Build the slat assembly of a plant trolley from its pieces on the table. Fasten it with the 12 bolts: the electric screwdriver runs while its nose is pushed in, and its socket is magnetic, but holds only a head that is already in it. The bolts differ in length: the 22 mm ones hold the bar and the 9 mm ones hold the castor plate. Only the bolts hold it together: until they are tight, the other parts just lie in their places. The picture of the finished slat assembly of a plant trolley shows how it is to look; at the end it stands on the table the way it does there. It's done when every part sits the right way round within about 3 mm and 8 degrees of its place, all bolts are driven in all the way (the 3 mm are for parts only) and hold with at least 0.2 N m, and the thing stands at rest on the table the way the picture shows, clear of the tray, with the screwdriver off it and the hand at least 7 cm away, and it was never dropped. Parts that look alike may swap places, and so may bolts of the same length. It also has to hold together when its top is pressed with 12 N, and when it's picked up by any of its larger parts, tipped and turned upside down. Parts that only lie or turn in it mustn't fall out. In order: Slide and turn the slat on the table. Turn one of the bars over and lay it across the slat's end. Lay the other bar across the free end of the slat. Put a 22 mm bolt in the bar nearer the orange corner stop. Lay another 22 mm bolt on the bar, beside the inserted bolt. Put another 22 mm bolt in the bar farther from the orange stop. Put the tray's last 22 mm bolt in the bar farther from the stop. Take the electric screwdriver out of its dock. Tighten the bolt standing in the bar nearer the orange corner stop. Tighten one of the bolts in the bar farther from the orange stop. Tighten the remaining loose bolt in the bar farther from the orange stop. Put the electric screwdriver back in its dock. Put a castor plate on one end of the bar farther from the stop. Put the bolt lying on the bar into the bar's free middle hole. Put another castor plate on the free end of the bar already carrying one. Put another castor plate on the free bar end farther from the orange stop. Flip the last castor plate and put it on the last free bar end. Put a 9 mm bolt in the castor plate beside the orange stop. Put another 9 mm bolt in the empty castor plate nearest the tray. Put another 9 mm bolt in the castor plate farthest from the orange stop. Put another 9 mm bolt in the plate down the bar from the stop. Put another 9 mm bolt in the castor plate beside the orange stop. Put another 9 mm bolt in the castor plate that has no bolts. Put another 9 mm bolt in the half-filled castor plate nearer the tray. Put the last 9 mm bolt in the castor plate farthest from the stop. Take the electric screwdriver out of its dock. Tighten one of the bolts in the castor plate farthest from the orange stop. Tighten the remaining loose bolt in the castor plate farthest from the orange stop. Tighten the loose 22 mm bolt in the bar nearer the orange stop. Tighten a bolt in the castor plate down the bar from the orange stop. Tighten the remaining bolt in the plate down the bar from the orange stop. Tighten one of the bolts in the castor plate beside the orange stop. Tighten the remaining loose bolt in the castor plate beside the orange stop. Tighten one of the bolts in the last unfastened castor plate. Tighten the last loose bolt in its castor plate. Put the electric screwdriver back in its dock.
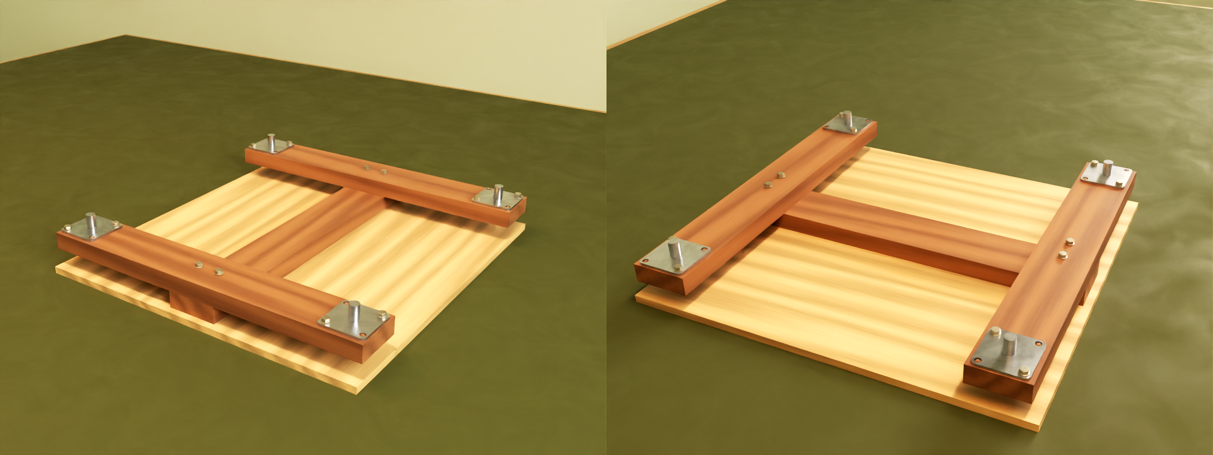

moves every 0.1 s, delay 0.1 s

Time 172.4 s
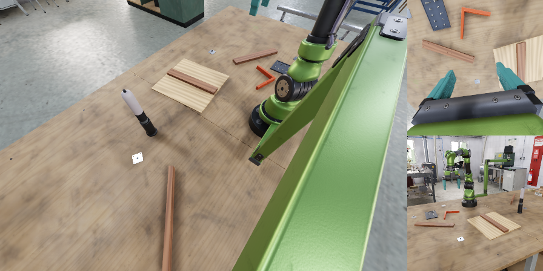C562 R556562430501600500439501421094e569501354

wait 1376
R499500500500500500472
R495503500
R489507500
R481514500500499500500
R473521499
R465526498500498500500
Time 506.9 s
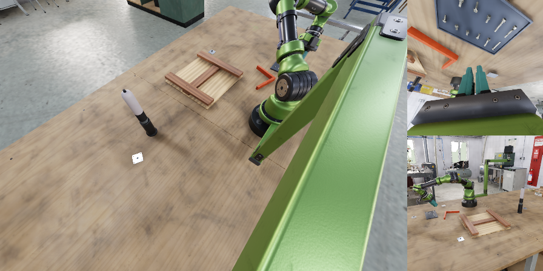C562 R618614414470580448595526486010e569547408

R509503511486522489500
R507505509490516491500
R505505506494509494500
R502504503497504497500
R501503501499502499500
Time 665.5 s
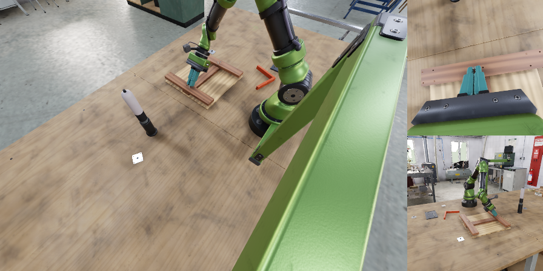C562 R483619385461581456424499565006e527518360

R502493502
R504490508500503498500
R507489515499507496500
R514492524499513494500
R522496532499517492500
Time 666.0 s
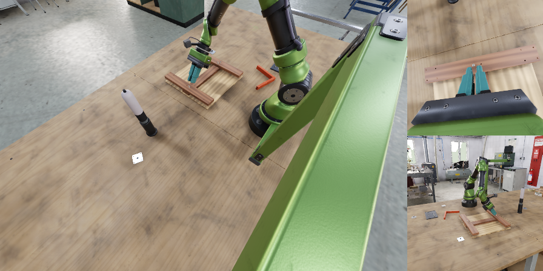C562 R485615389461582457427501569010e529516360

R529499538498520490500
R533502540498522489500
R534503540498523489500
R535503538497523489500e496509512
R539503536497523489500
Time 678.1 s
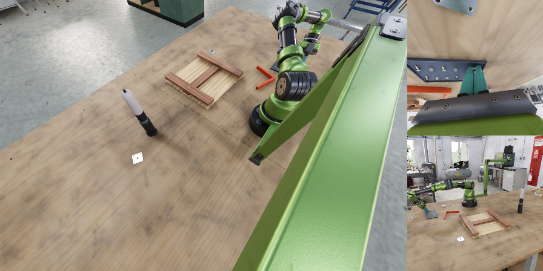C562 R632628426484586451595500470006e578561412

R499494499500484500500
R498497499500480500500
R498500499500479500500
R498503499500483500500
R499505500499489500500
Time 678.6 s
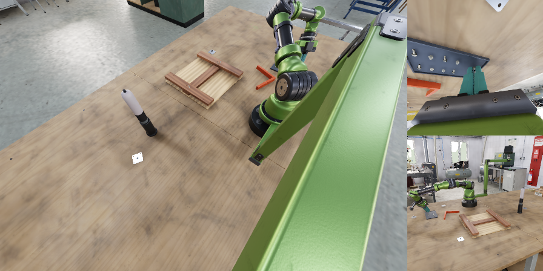C562 R632626425499586449600500499006e570558412

R500505500499495500500
R500504500500498500500
hold
hold
hold
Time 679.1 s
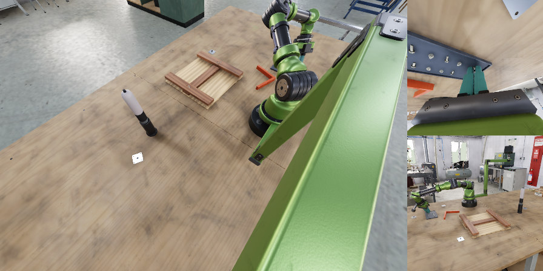C562 R631628425505586449600500510006e567558412

hold
R500501500
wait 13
R500501500500500500514
R500501500500500500504
hold
R500498500
R500493500
R500486500497500499500
R500479500492500499500
R501477500490500499500
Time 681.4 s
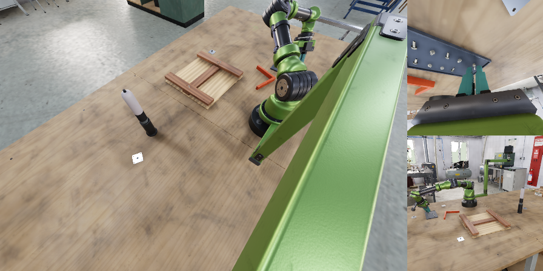C562 R631625425505585447600500510010e567557411

R501480499490500499500
R500487499491500499500
R500494500493500499500
hold
hold
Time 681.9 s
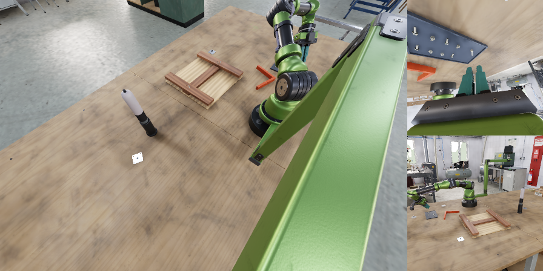C562 R631616425507575434600500510010e571557412

hold
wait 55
R500503500499502500500
R499507500497503500500
R499514499495504500500
R500520500493506500500
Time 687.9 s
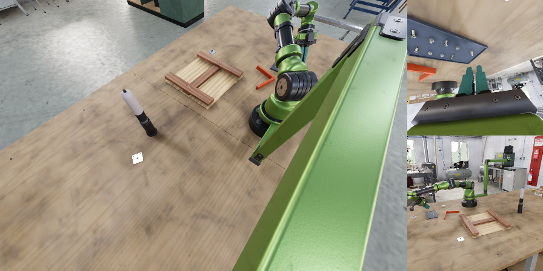C562 R631617425505573432600500508010e573559412

R500520500494506500500
R500516500497504500500
R500511501499502500500
R500507501
R500504500
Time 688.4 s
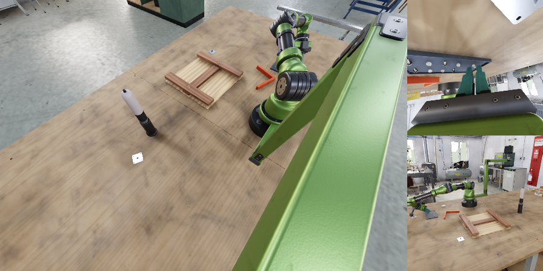C562 R631626425500567426600500499010e580568413

hold
R500501500500500500490
hold
hold
hold
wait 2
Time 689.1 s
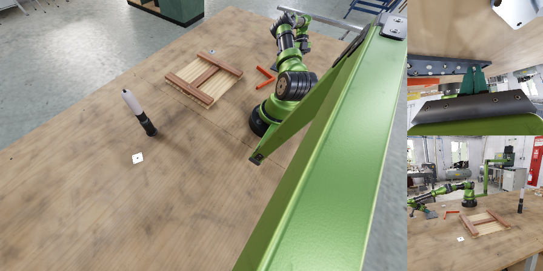C562 R631627425500567426600500499006e580569413

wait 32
R499499500
R499495500
R496490503501498501500
R489486507503495503500
R479484512505492505500
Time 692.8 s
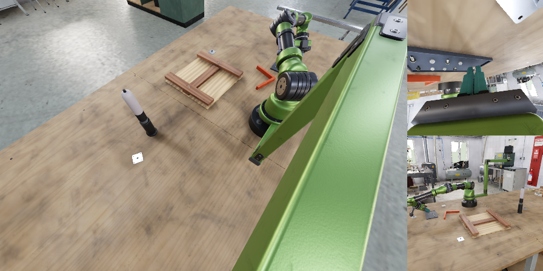C562 R630624426500568426600501501006e579567413

R468483517507489507500
R459484520508485509500
R453486520509483510500
R450488518509483510500e462478489
R450490515509483511500
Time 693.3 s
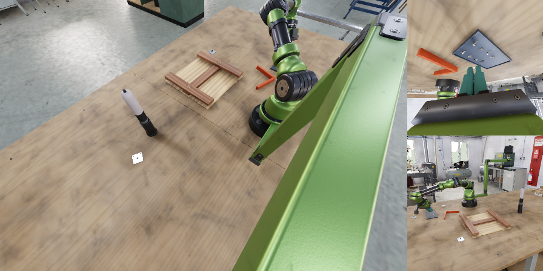C562 R609616436507578438595514528006e563555410

R449490513508482511500
R447490511508481512500
R446491509508481512500
R447492507508482512500
R448493504507482512500
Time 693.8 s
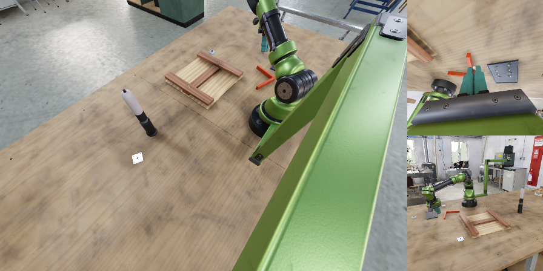C562 R580611442507589454574526562006e546542401

R448493500506481513500
R447494495506480513500
R447494491506481513500
R447495489506481513500
R448496488505480514500
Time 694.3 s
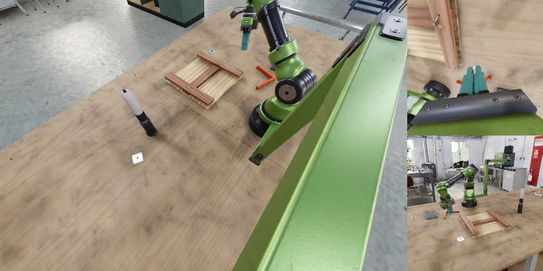C562 R551607440499594467540531587006e536531388

R449497486504480514500
R449499482504480514500e492488478
R449501479504480514500
R450502476504480514500
R451502472503481515500
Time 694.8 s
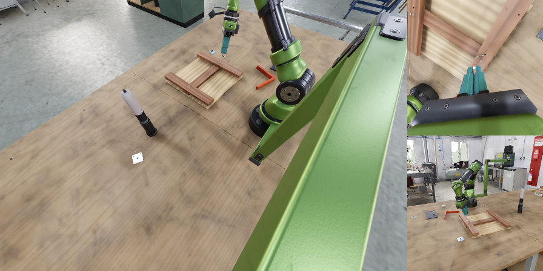C562 R523607430486595472495528596006e531523376

R453501468502481515500
R455500465502480514500
R457501463502480514500
R459502461501480515500
R462503460500480515500
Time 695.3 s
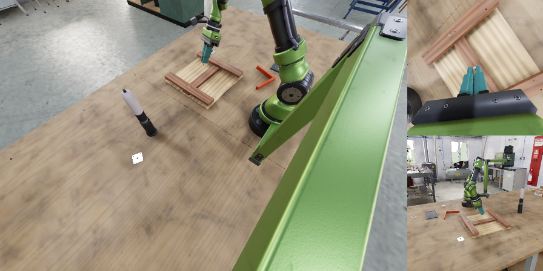C562 R498608411472590468454516587006e531517366

R465505460500481515500
R470507462500483514500
R476509467499486511500
R483512475499490508500
R490513484500494505500
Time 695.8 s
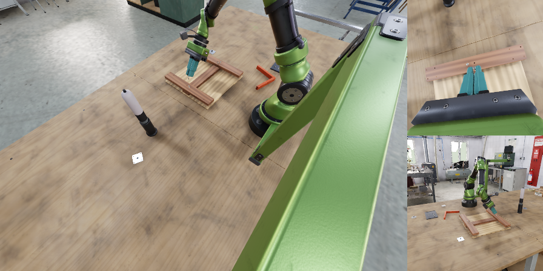C562 R481612391463582457426502568006e531516362

R496511492
R499508498500499501500
hold
hold
hold
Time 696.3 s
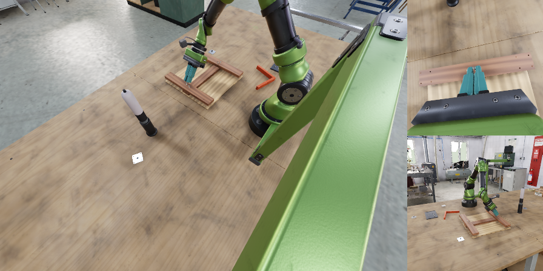C562 R480616388461581455424499564006e529517363

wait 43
R500502500
R499504500
R499504500e495504499
R499504501
R499503500
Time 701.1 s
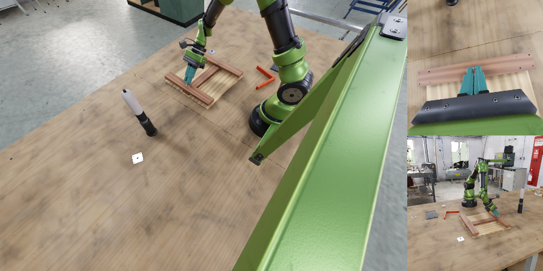C562 R479617388461581455424499564006e528518363

hold
hold
R501500500
hold
R500500501
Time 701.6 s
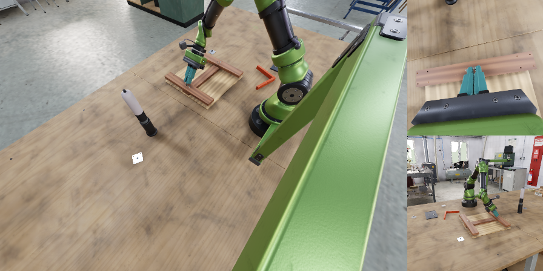C562 R479618388461581455424499564006e527519363

R499501501
R499501500
hold
R500501500
hold
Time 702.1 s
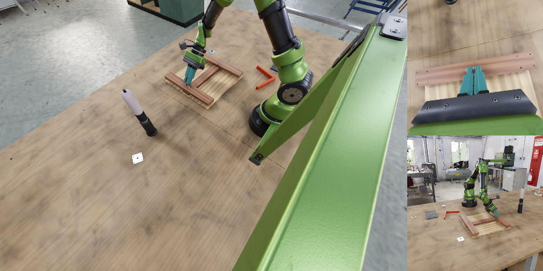C562 R479618389461581455424499564006e527519363

hold
hold
hold
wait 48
R500501500
R500502500
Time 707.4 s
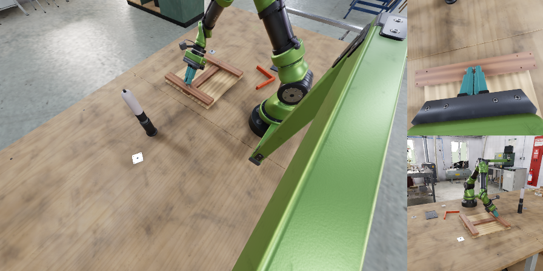C562 R479618389461581455424499564006e527519364

R500502500500500500515
R500502500500500500504
R500499499
R501495499
R501492496502498500500
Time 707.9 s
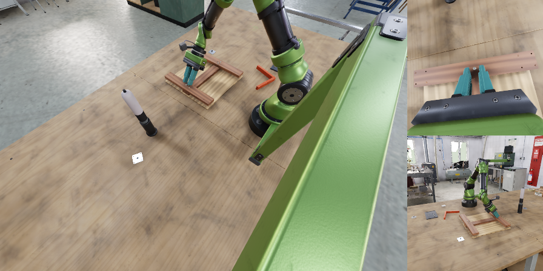C562 R479619388461581455424499564021e527519364

R502489489505495501500
R503487481509491503540
R506488472515486504540
R508491465519482505540
R509493460522478506540
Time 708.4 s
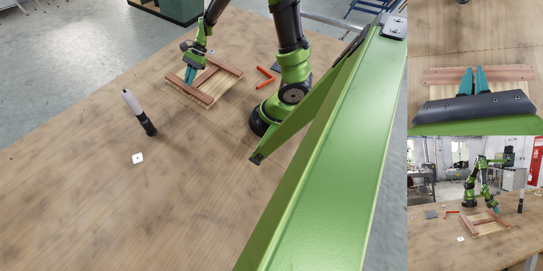C562 R481613380464585462416487553010e533511355

R508494459525475506540
R505493461526473506540
R501493463526472506500
R496494464526472506500
R490494466526473506500
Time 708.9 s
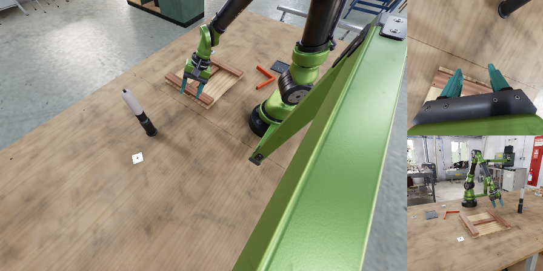C562 R484609359465593487407464497063e552501340

R485494470523476506500
R483494472521478505500
R481494475519481504500
R480495477517483504500
R480496479516484504500
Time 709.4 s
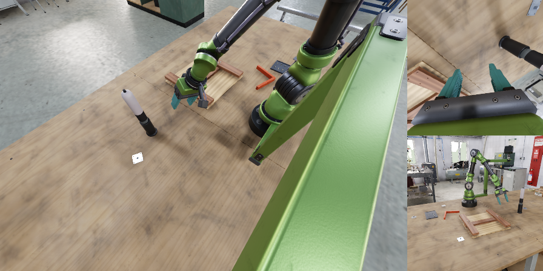C562 R476606342456589509425469442063e557500332

R477496478516484504500
R474496474517484504500
R471496471518484504500
R470495473517485504500
R471496479514487504500e480508493
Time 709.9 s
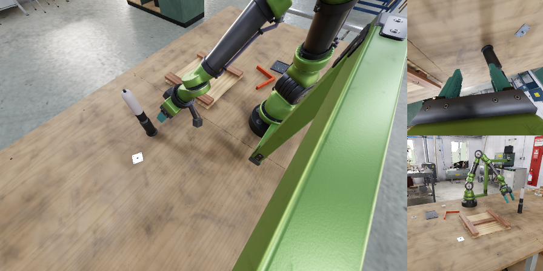C562 R463604329445581522448488415063e549503326

R476498486510491503500
R481499493506495502500e486506500
R488500498503497501500
R493501502
hold
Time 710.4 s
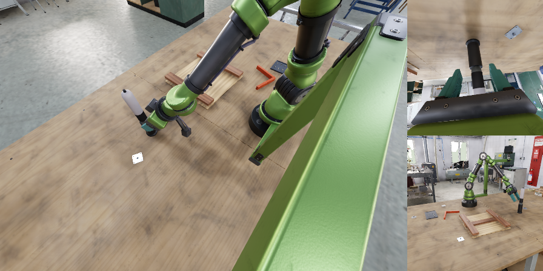C562 R451603322438574526462501408063e540506324

hold
hold
hold
hold
hold
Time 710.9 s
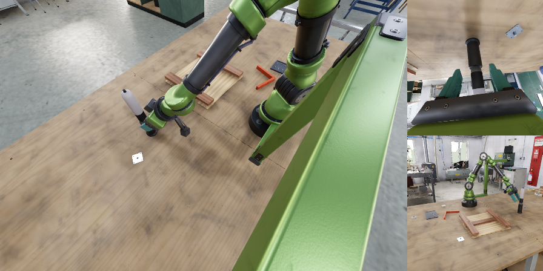C562 R450603322438574526462501407063e540507324

hold
hold
hold
hold
hold
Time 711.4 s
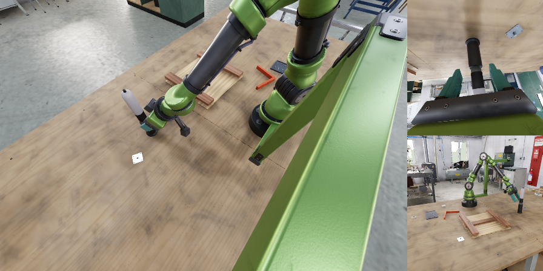C562 R450603322438574526462501407063e540507324

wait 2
R500500501500500500483
R498500501e498500505
R496500502
R492500504e493502507
R488500504
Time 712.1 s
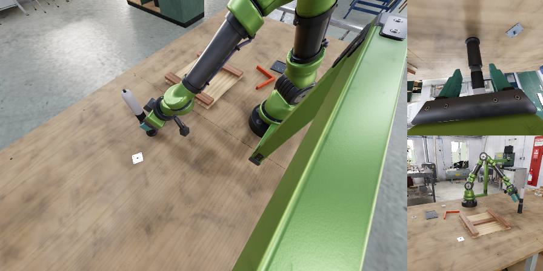C562 R449603323438574526462501407061e539507325

R486500505
R486501505
R488500505
R492500504
R496500502
